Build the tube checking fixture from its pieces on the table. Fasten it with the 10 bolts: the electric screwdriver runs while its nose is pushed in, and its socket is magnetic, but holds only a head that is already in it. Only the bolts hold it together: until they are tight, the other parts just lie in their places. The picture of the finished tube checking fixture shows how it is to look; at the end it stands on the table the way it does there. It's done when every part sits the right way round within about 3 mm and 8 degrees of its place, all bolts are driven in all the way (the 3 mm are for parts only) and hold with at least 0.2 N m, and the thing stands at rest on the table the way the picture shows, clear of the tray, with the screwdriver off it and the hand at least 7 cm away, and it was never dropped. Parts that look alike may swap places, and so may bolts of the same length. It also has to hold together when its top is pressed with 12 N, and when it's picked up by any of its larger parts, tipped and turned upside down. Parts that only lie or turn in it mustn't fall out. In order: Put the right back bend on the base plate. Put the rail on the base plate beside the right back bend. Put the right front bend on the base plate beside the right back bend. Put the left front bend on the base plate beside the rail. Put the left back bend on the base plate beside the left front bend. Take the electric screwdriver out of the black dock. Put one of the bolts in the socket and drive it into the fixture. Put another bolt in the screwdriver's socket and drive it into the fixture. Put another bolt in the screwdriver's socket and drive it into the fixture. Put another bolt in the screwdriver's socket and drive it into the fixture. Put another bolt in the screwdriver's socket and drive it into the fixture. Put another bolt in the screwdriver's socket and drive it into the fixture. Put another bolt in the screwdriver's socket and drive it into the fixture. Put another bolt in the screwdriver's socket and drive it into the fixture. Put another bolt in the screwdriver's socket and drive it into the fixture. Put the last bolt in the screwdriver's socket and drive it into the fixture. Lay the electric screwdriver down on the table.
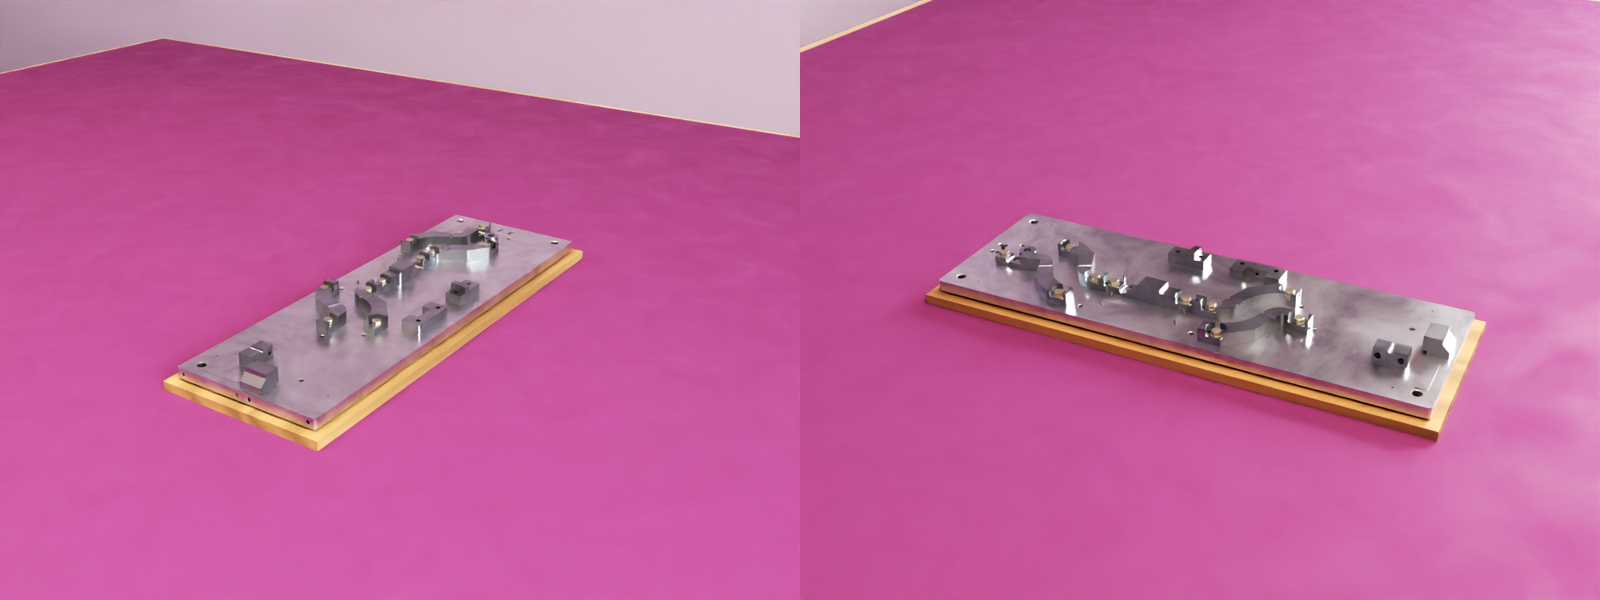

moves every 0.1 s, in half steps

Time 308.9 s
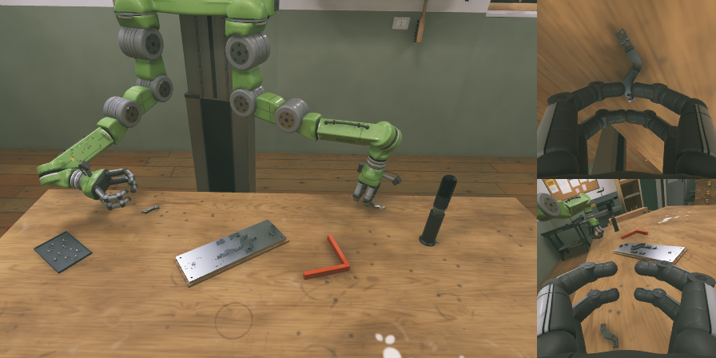C533 R398647453598512483481524405018t518483631i518517631m482517631r482483631e370613531 L583672483490599506443500418005t518511631i518491631m482494629r482506629e519609516

L497484501498502499500
L492482498498504499500
L485482495500508500500
L478482490499512502500
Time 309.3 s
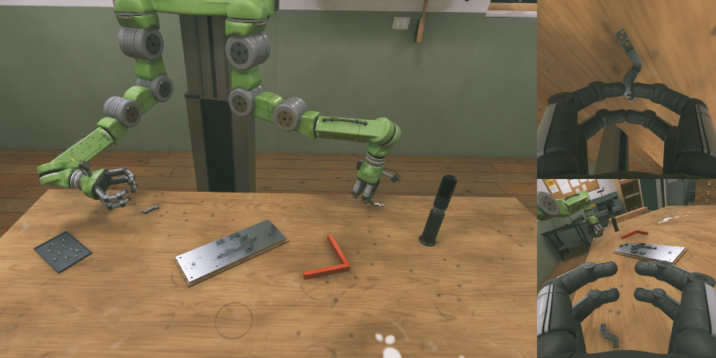C533 R398647453598512483481524405018t518483631i518517631m482517631r482483631e370613531 L581669482491599506440499420005t518511631i518491631m482494629r482506629e518608517

L473482488497516501500
L464484482497522501500
L460486477498526499500
L453488472498528499500
